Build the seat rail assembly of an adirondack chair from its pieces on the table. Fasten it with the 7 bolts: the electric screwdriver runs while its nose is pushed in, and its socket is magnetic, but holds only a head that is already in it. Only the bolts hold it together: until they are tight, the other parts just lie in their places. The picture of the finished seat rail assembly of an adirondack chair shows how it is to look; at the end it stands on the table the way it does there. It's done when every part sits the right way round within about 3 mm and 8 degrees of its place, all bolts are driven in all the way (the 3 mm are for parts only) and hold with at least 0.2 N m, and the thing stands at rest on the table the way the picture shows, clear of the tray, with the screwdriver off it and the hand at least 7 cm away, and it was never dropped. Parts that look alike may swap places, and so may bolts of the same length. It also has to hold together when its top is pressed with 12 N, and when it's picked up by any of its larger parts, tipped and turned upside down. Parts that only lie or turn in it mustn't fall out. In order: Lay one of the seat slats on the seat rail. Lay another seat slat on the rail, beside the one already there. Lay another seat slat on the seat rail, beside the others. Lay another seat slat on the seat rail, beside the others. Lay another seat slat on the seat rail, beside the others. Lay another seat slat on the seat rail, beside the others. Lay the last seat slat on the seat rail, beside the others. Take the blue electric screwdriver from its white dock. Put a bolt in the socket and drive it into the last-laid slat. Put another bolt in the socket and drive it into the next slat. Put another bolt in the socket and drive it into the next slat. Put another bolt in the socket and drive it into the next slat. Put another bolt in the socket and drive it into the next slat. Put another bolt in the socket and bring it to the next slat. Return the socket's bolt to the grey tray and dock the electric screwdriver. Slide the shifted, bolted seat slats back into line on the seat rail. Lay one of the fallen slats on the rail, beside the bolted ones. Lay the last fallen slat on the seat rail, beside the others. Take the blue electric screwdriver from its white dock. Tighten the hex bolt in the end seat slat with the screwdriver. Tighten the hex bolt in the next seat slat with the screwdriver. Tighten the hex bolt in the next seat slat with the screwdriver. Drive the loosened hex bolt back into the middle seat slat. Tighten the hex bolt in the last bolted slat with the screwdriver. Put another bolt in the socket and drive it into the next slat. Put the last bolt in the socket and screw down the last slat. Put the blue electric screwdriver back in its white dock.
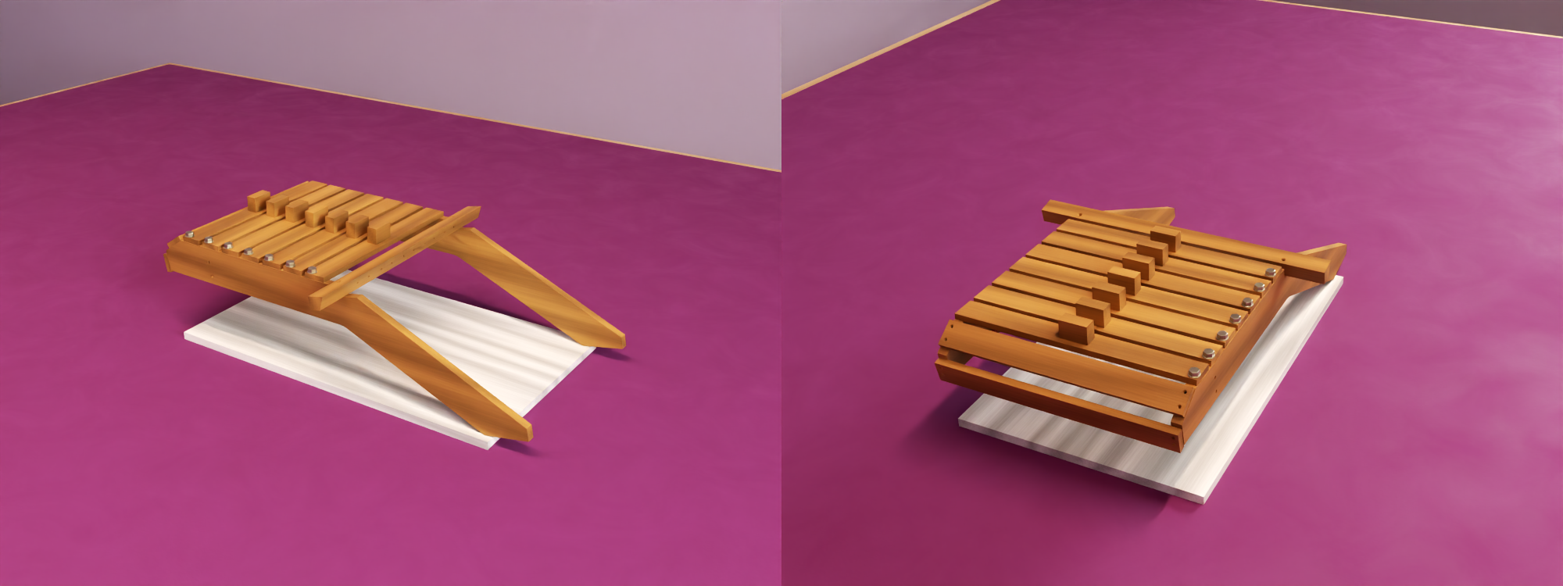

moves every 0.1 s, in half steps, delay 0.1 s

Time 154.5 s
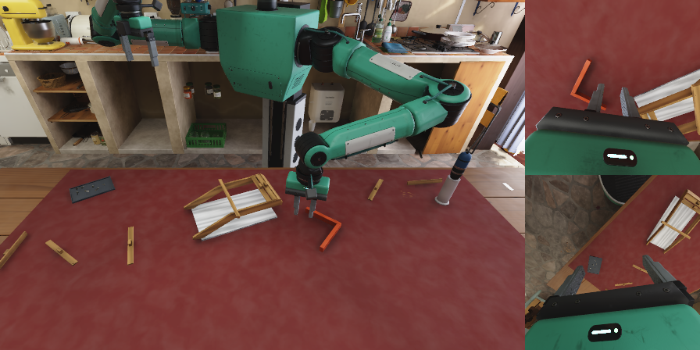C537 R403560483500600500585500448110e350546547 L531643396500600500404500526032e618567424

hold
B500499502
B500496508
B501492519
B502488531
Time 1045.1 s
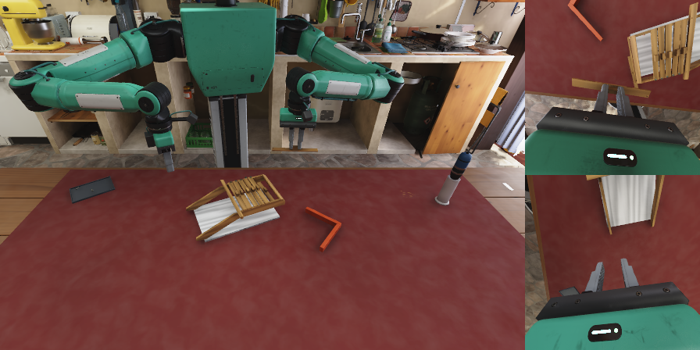C537 R429622425500600501541501409032e339569447 L526617450500600500401500515017e606579491

L451532477500564500500
L443550474500564500500
L439558474500562500500
L440560473499562503500
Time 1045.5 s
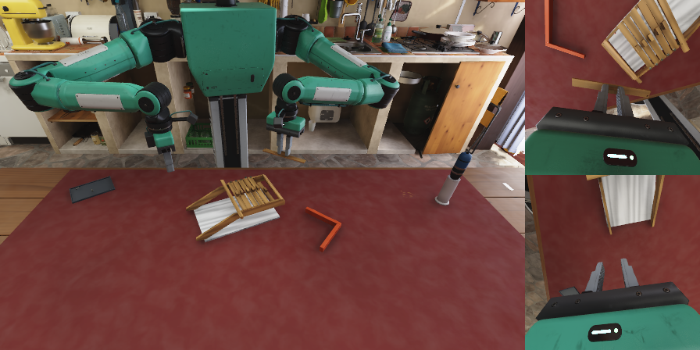C537 R429622425499600501541501409032e339569447 L515625444501600500419500558017e596583482

L446558475499560503500
L453554481498552501500
L461548488498542501500
L472542493498530501500
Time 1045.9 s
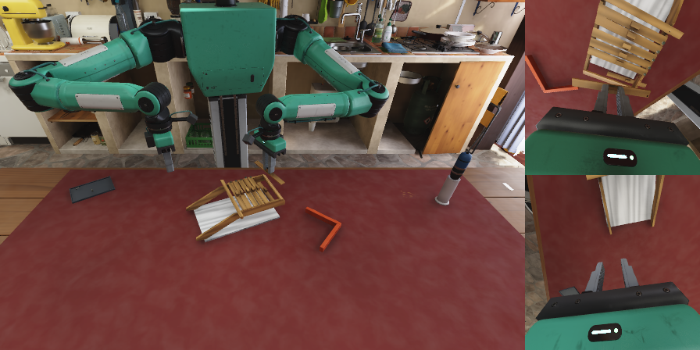C537 R429622425500600501541501409032e339569447 L503637439500600500449500586017e588587476

L486530498498518501500
L496520500
L501510502500502500500
hold
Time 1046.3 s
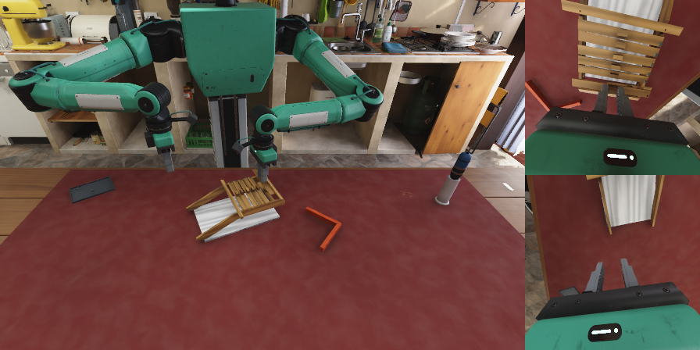C537 R429622425500600501541501409032e339569447 L500643438500600500459500591017e586588475

hold
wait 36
L501500502
L501504502
L499510503
